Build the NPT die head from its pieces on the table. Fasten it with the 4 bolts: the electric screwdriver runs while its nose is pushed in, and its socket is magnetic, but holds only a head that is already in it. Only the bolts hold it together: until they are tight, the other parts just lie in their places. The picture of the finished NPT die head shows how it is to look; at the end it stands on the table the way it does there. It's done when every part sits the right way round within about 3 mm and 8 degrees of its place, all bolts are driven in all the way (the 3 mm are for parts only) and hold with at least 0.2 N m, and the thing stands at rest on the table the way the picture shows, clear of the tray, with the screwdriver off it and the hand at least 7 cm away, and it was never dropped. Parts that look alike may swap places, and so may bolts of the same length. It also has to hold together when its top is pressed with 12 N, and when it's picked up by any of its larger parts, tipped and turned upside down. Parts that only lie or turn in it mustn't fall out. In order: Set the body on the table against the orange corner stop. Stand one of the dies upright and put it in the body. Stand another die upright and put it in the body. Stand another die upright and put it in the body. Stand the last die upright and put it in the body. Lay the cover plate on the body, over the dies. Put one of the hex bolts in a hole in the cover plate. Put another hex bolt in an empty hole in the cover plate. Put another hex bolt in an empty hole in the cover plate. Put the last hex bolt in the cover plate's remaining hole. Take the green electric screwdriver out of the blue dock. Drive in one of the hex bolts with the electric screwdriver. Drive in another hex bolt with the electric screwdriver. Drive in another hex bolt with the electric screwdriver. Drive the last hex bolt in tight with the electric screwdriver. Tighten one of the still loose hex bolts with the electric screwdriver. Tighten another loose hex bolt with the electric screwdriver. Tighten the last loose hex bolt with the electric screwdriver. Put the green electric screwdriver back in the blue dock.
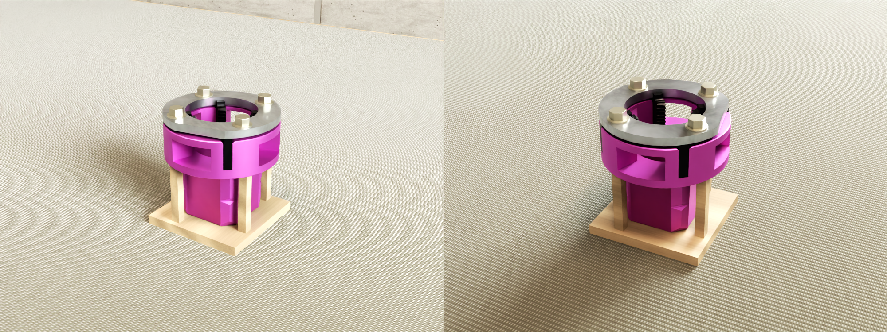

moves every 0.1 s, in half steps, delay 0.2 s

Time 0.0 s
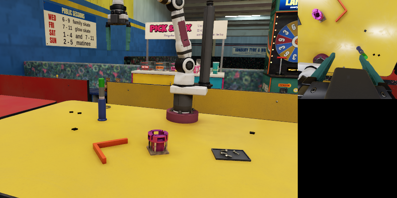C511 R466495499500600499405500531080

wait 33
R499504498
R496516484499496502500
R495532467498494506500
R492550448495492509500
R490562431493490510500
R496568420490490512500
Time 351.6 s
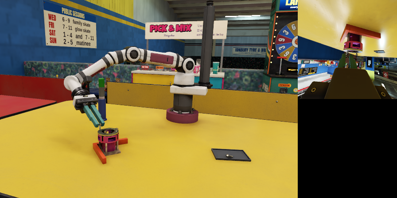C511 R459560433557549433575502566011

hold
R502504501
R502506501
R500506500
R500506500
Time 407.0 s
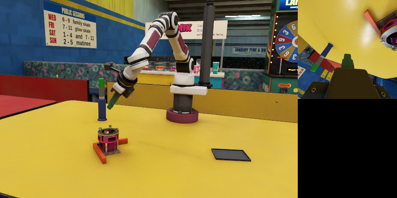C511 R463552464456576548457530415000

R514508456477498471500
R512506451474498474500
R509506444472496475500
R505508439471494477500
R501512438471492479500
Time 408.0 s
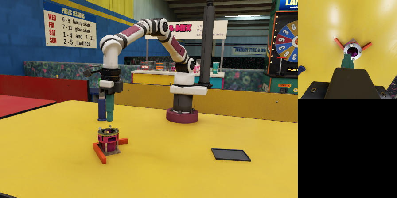C511 R468557436498600506473505404000

R499506498
hold
hold
hold
hold
hold
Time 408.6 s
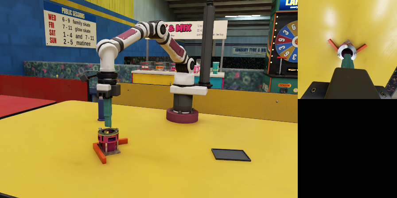C511 R467560432500600500475500403000

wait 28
R500502500498506499500
R502506501498512499500
R501508502500510500500
R499512502
R500518500
R500522500
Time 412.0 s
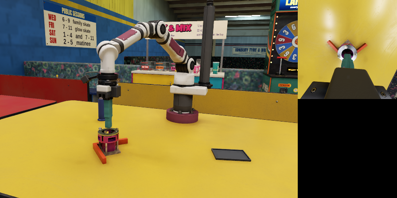C511 R467562433500600499469500405000

R500522500
R500520500
R500516500
R500514500
R496510499
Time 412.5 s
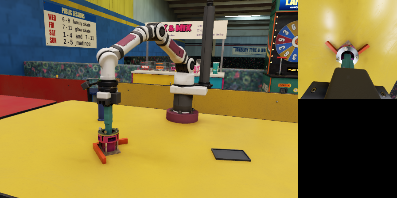C511 R467568433500600500469500405000

R492504500
R491500504
R493500504
R495500503
hold
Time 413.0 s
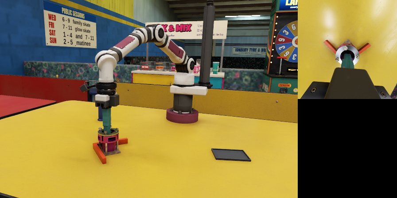C511 R466569433500600500469500405000

R503500503
R512500503
R512500501
R508500500
R506500500
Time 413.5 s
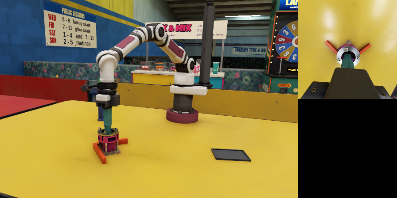C511 R467569434500600499469499405000

R507500496
R508500494
R508500494
R506500493
R502500494
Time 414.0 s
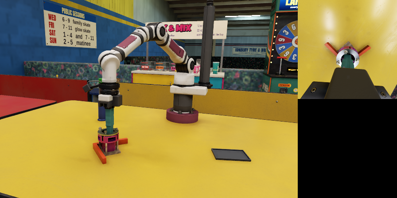C511 R469569433500600499469500405000

R495500496
R490500497
R488500497
R492500498
R493500502
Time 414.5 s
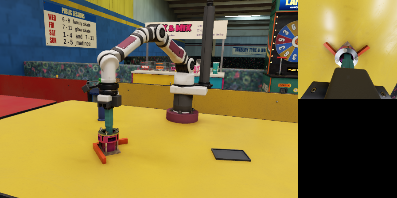C511 R468569432500600500469500405000

R493500504
R492500506
R494500507
R498500508
hold
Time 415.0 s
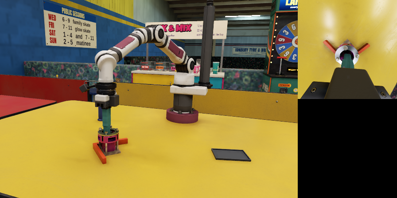C511 R466569432500600499469500405000

R503500503
R510500503
R510500503
R508500502
R506500500
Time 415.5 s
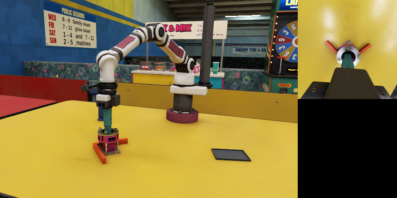C511 R467569433500600499469499405000

R507500496
R508500494
R506500493
R504500495
R501500496
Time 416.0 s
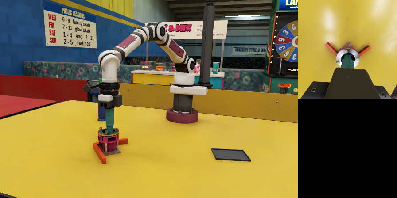C511 R469569433500600500469500405000

R497500495
R491500495
R490500499
R492500500
R496500501
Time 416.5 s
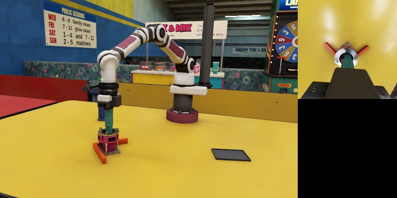C511 R468569432500600500469500405000

R499500504
R501500504
R501500502
R501494502
R502482501
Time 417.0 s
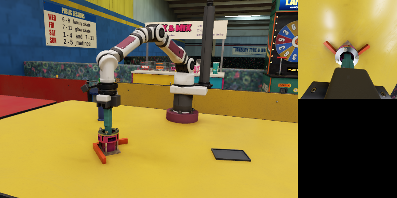C511 R467569432500600499469500405000

R500474500
R500472500
R500474500
R500478500
R500486500
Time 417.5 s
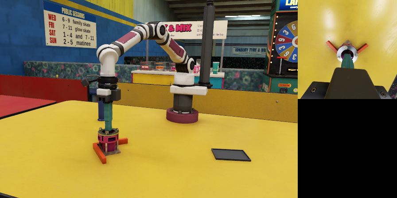C511 R467563433500600499469499405000

R500494500
hold
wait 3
R500500500500500500540
R500500500500500500540
R500500500500500500540
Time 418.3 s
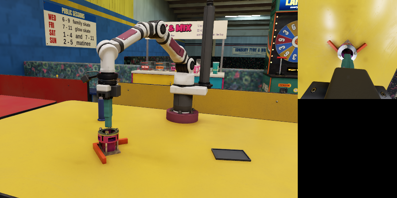C511 R467561432500600499469500405000

R500500500500500500540
R500500500499500502540
R500500500499500502540
R500500500500500500531
hold
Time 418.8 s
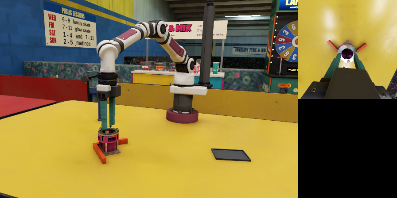C511 R467561432500600499469499405049

hold
hold
R500504500500498500500
R500516500500494500500
R500526500500492500500
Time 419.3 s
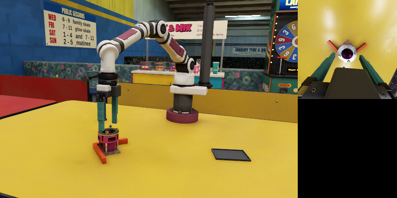C511 R467561432500600499469499405080

R500530500
R499530502
R500526500
R502518501
R500508500
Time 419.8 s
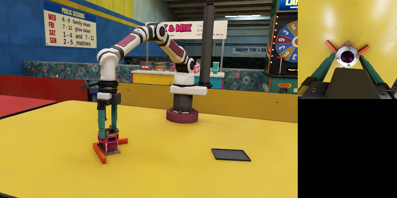C511 R467568433500600499473499404080

hold
hold
R500500500500500500497
hold
hold
R500500500500500500497
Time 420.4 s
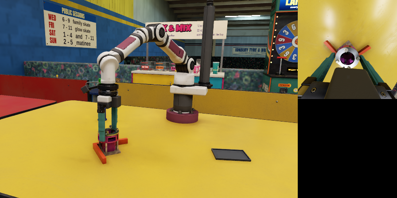C511 R467570433500600499473499404079

hold
R500500500500500500497
hold
R500500500500500500497
hold
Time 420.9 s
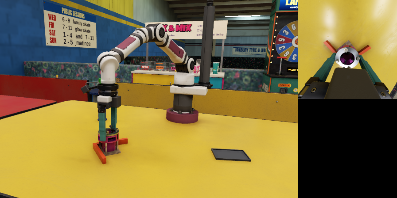C511 R467570433500600499473499404072

hold
R500500500500500500508
hold
hold
hold
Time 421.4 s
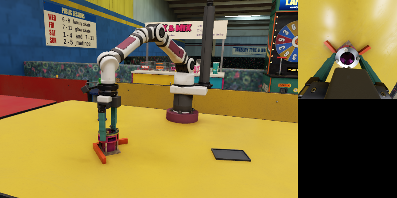C511 R467570433500600499473499404073

R500500500500502500500
R500500500500516500500
R500498500500534500500
R500498500500554500500
R500500500500572500500
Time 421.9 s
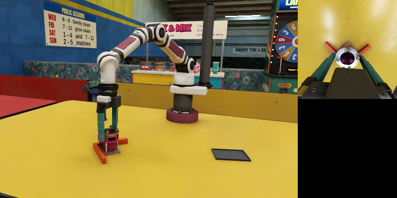C511 R467570433500600499465499406080

R500500500500588500500
R500500500500598500500
R500500500500602500500
R500500500500602500500
R500500500500596500500
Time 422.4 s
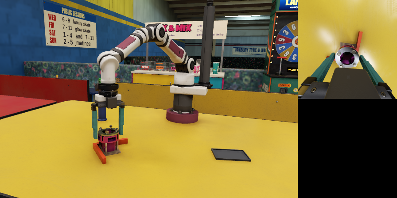C511 R467570432499600499409499459080

R500500500500582500500
R500500500501550498500
R500500500501518498500
hold
hold
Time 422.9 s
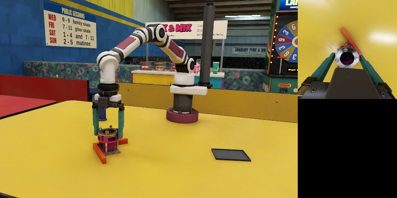C511 R467570432500600500404500527080

R500500500500500500497
hold
hold
R500500500500500500497
hold
R500500500500500500497
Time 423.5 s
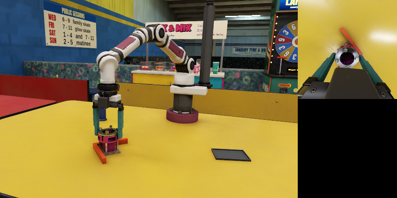C511 R467570432500600500404500527074

hold
R500500500500500500497
hold
hold
R500500500500500500514
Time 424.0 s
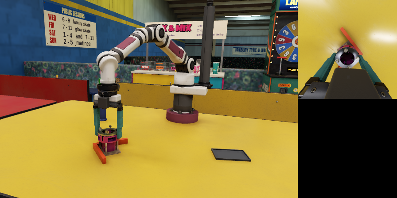C511 R467570432500600500404500527072

hold
hold
hold
hold
hold
